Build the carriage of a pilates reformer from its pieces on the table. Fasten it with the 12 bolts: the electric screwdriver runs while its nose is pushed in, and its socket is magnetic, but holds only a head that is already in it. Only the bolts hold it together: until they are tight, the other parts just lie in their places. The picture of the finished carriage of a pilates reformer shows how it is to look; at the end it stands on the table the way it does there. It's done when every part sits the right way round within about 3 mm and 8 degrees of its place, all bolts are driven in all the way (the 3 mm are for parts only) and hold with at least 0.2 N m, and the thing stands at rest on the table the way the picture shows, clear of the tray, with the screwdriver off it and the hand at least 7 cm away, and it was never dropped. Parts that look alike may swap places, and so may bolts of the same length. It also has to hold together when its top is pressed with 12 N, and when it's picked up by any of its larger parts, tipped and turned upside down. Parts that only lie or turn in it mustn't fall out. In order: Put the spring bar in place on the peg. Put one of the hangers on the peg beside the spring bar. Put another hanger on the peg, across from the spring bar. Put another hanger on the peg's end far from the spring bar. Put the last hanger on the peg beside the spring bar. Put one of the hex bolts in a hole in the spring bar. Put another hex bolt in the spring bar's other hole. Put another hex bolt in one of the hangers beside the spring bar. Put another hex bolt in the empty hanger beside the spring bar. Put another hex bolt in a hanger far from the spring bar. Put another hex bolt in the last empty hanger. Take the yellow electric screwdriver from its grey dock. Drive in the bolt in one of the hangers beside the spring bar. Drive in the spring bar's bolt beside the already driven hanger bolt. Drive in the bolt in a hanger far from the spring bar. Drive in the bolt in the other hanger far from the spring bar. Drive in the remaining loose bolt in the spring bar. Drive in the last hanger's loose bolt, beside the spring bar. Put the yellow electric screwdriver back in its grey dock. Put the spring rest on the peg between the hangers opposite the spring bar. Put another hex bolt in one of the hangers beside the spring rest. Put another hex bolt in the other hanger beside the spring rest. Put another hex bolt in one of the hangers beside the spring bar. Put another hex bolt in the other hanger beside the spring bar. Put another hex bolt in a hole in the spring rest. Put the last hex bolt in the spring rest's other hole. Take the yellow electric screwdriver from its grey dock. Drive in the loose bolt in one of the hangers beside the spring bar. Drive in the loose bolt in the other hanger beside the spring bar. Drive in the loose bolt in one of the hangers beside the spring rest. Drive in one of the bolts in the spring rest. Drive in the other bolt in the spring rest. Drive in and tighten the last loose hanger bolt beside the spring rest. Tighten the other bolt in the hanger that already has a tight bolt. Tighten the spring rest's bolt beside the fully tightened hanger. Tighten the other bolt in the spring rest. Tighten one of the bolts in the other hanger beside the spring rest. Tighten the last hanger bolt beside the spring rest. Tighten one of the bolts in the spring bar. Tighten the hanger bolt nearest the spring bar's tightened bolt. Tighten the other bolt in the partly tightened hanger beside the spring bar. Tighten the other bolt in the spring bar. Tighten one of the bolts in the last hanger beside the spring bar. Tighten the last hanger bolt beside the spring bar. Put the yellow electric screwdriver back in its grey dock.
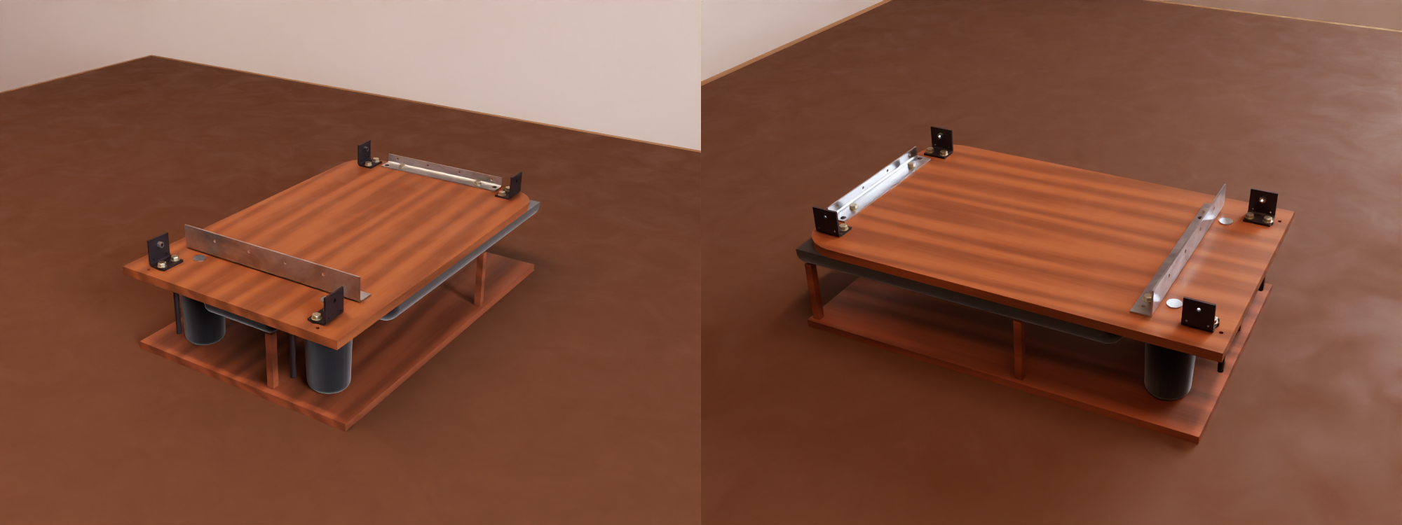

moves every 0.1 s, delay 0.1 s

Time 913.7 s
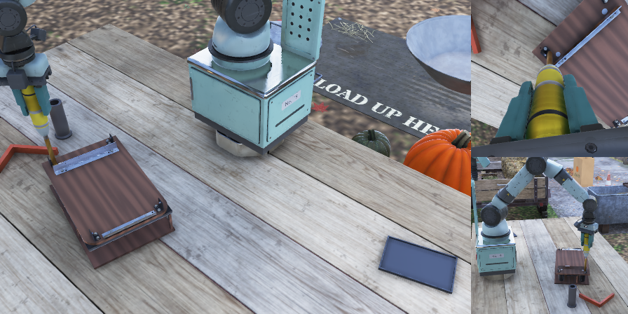C541 R392662472500600501600500500033e448555505

R501504500
hold
hold
hold
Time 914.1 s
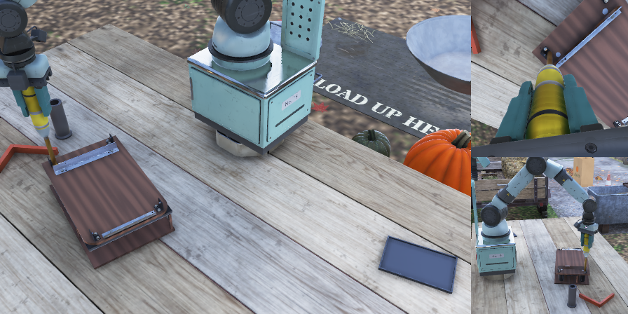C541 R392663472500600501600500500033e448555505

R500504501
hold
hold
R500503500
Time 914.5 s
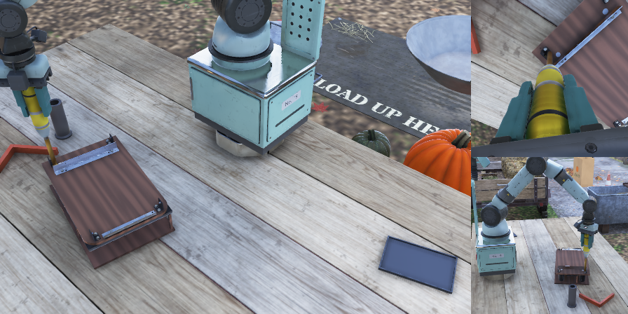C541 R392663472500600501600500500033e448555505

hold
R501503500
hold
hold
